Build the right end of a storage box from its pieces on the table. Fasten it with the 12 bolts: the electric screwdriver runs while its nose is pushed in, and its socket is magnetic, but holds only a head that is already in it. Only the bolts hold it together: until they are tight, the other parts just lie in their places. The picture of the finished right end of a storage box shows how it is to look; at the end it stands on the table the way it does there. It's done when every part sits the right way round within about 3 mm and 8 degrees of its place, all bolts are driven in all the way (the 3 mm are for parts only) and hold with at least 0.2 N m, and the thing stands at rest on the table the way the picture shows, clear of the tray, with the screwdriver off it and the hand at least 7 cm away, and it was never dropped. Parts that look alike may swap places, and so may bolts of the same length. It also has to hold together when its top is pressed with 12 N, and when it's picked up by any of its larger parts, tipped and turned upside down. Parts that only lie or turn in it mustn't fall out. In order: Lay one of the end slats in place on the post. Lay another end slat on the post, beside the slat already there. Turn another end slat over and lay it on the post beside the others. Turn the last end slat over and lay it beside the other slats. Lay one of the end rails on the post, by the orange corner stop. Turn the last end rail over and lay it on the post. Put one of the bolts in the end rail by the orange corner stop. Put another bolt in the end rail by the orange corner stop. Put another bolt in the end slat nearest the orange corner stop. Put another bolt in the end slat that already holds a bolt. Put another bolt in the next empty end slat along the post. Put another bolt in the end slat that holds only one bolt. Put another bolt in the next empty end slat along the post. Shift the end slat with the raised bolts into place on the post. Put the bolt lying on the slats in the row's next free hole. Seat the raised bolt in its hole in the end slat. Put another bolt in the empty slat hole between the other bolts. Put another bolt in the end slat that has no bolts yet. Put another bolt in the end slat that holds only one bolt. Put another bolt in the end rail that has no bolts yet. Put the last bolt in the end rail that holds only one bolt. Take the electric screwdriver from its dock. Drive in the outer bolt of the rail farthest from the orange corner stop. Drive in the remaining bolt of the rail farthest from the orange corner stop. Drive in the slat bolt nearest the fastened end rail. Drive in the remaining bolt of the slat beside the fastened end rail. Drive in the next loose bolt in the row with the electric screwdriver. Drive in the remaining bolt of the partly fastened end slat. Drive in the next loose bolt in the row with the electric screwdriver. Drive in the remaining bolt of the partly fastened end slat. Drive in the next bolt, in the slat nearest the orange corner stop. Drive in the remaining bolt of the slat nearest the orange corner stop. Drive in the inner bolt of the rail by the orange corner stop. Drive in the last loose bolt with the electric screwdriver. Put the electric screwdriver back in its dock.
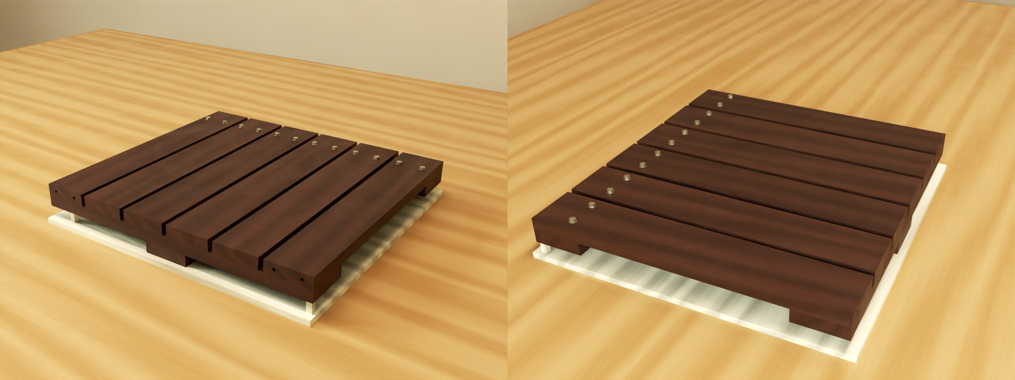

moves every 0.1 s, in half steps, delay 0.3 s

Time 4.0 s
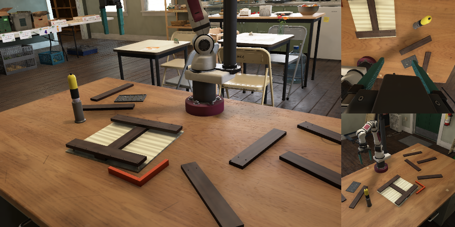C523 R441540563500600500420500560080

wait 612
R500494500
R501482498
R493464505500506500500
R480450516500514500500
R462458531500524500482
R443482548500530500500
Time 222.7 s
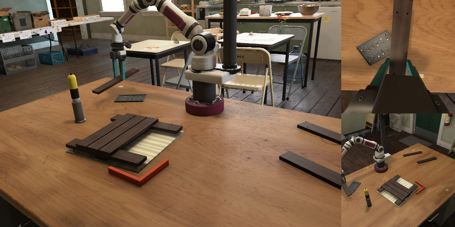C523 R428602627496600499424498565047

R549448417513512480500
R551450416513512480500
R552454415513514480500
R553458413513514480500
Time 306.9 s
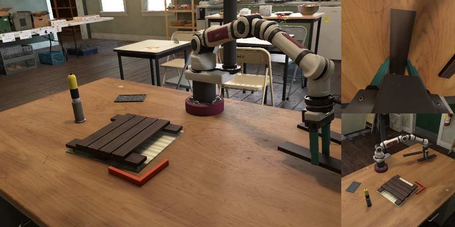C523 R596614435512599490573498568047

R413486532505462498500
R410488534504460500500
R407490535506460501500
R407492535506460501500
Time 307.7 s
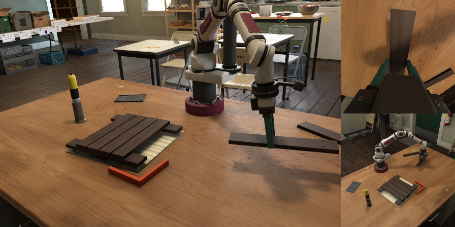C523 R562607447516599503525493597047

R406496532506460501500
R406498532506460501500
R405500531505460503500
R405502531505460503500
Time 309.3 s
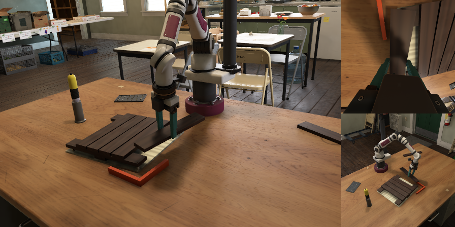C523 R487609472495597522424482562047

R491524504
R499518502
R500512500
R501506498
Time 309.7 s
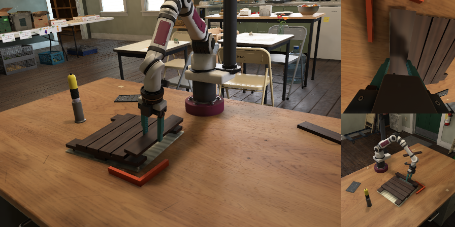C523 R479614475489597522415480548047

hold
R500500500
hold
hold
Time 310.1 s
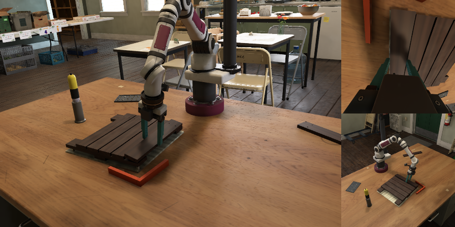C523 R479616475489597523415479548047

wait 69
R498500499498500499500
R497500496497500494500
R497502496494500490500
R497504496493500487500
R498504499496500491500
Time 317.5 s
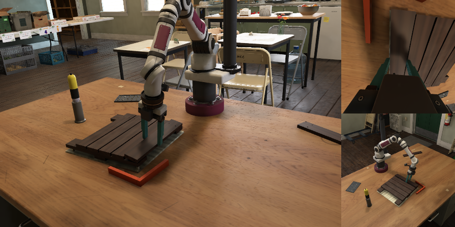C523 R479616475490597522415480548047

R500504500498500495500
hold
hold
hold
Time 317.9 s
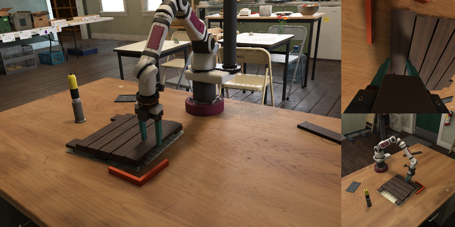C523 R478617474497598518413488549047

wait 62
R498502499
hold
hold
hold
hold
hold
hold
hold
hold
hold
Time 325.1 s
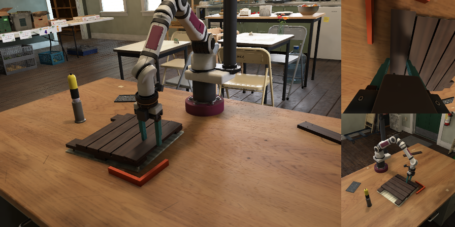C523 R478617474498598519413489549047

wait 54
R499502502500500500514
R499502502500500500511
hold
hold
hold
hold
hold
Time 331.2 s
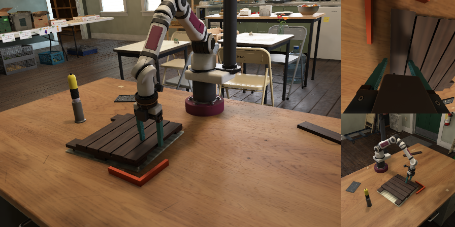C523 R478617474498598518413489549058

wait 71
R500498500
R501486498499500502500
R497474494494498503500
R488468477483498506500
R479472461472498509460
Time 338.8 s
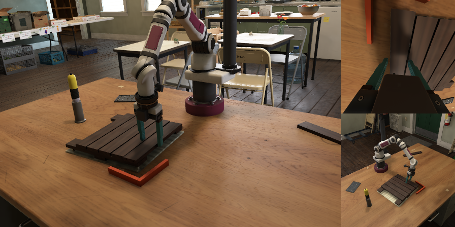C523 R478616474498598518413489549058

R469478441465498510460
R461486430463496514460
R458494424463496514460
R459500422461498513466
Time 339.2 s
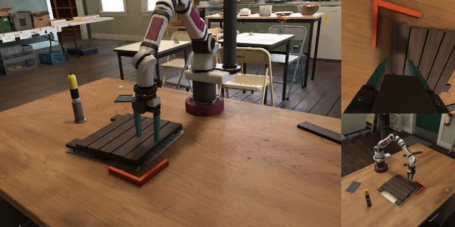C523 R474611467492600501413492549048

R458504424461500513500
R461508435464500512500
R475516459474500510500
R489522482484500507500
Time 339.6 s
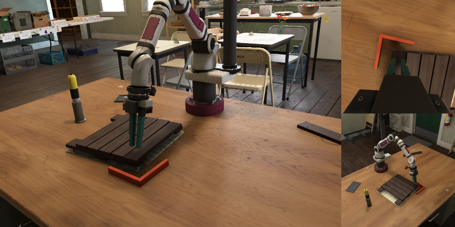C523 R466610451484596476413498549000

hold
R500506500
hold
hold
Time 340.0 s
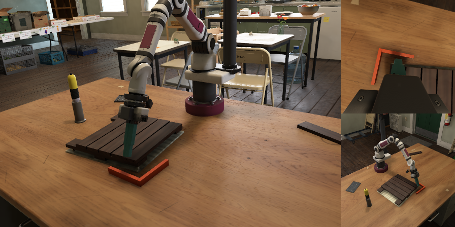C523 R463614446479591464413499549000

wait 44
R500502500
R498508499
R498514499
R498514499
R500510500
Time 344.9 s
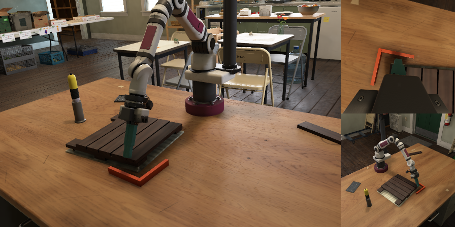C523 R463614446479591464413499549000

R503506504
R503502506
R503498506
R503500506
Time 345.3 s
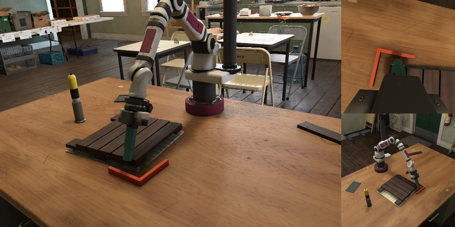C523 R462617446479591464413499549000

R503502506
R505502507501500498500
hold
hold
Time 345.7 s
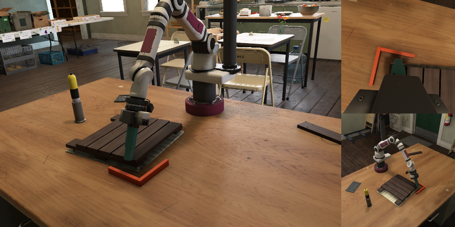C523 R463616447478590463413499549000

R502498505
R501492503
R502488501
R500486500
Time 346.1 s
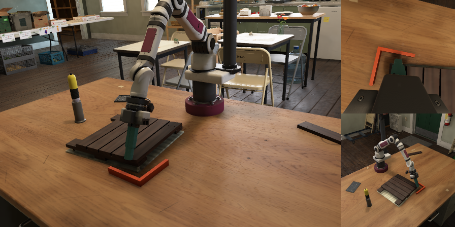C523 R463616447479590463413500549000

hold
R500496500
hold
hold
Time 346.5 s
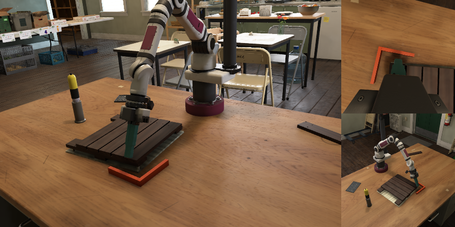C523 R463614447479591464413500549000

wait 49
R500494500
R500486500
R499484497
R498490492
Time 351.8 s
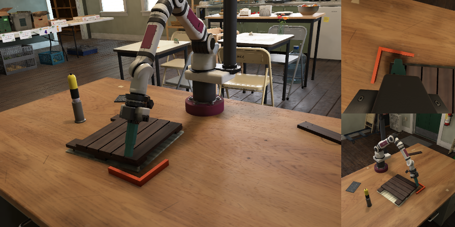C523 R463613447479591464413500549000

R499502490
R498516495
R498518499
R500510500
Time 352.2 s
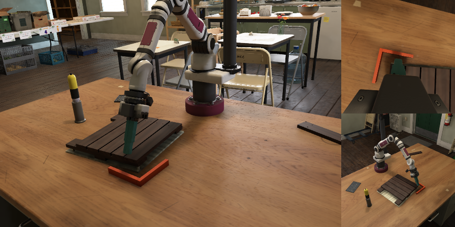C523 R463611446479591464413500549000

hold
hold
hold
hold
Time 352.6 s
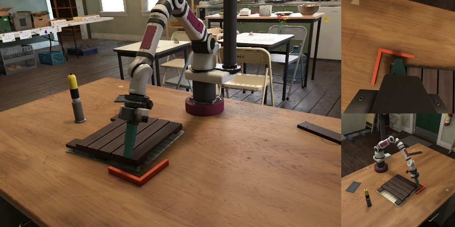C523 R463614446479591464413500549000

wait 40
R499506502
R497514501
R497516501
R500510500
R501506503
R503502504
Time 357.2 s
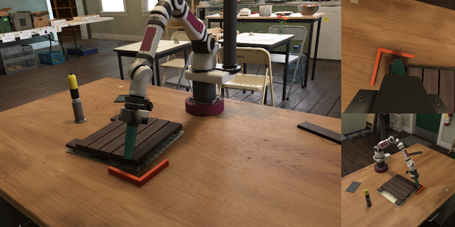C523 R463616446479591464413500549000

R503500506
R503498506
R503500506
R504502509
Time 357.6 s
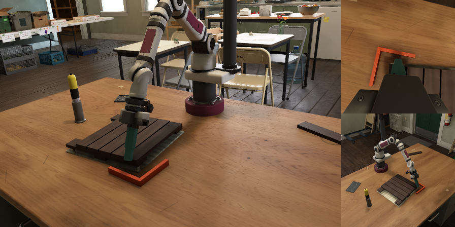C523 R463616447479591463413500549000

hold
R503504506
R503500504
R500494500
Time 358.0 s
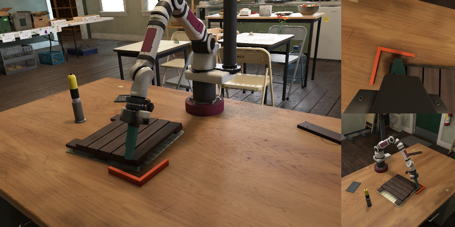C523 R463616447479590463413500549000

R500488500
R500486500
R500490500
hold
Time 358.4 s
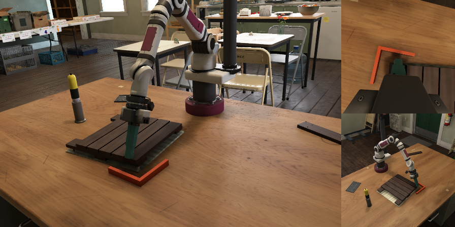C523 R463615448479591464413500549000

hold
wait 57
R502494501501500498500
R502486501504500497500
R502480501513500493500
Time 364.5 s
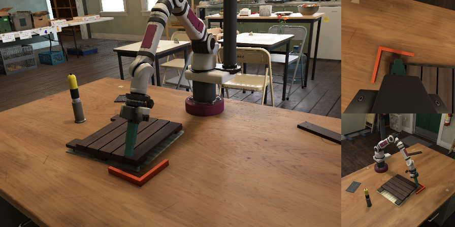C523 R463613448479591464413500549000

R504482505523500488500
R505488507529500484500
R506496510530500483500
R506508510530500483500
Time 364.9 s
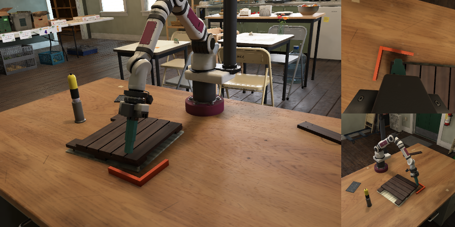C523 R464610448484594472413500549000

R504518509530500483500
R505524507526500487500
R504524505517500491500
R503516504
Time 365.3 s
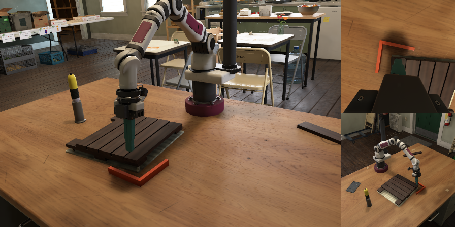C523 R465611450496600493413500549000

hold
R500502500500500500500
hold
hold
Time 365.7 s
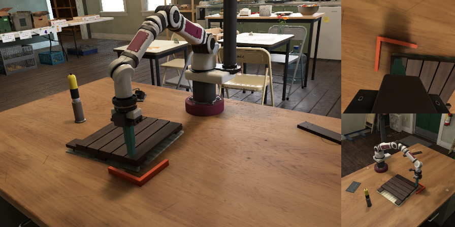C523 R465614451500600500413500549000

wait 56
R500502500
R502508501
R502514501
R501514503
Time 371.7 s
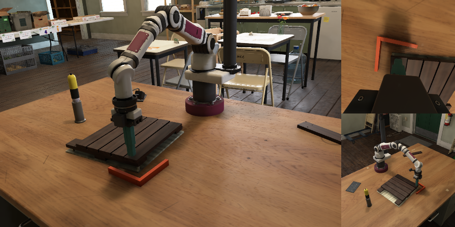C523 R465614451500600500413500549000

R499510502
R501504503
R502504505
R502504508
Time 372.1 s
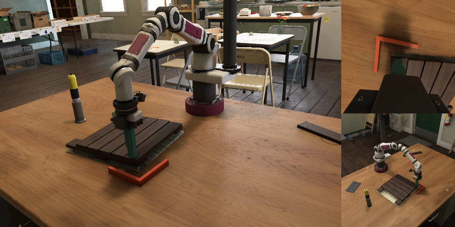C523 R466617451500600500413500549000

R502504508
R502504508
R501504507
hold
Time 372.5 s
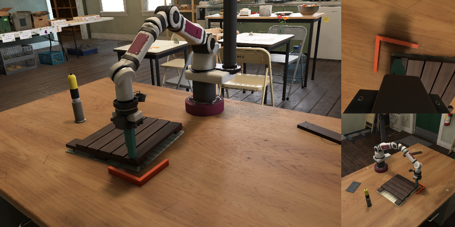C523 R466617451499600500413500549000

R500502504
R501498503
R502492501
R500486500
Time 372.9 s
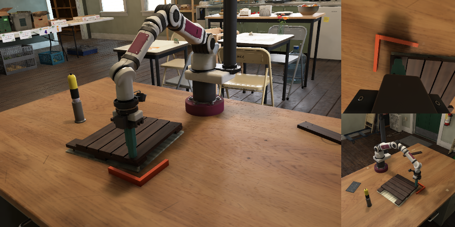C523 R466617452500600500413500549000

R498486499
hold
R500498500
hold
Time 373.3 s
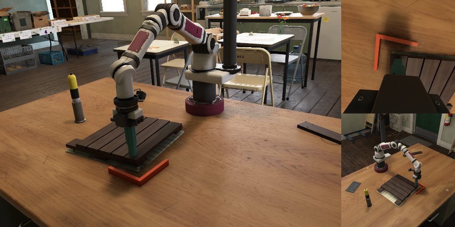C523 R466614452500600500413500549000

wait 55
R500492500
R500484500496500503500
R497476496487500507500
R496474491477500512500
R493480484471500516500
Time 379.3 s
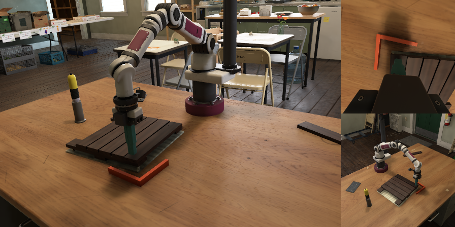C523 R466613452499600500413499549000

R489492478468500516500
R489506475468500516500
R491514479470500517500
R493518487476500514500
